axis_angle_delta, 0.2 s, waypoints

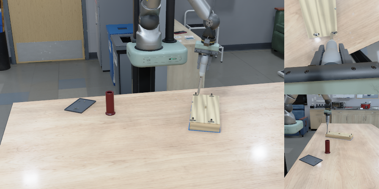R 430 189 192, -3 -10 -99, -35 -93 11, 35. Base. Camera 2040 -420 771, -90 17 -39, 19 98 0

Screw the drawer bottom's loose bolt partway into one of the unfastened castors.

rotation: 0.96 0.20 -0.18 0.1; gripper: 2.5
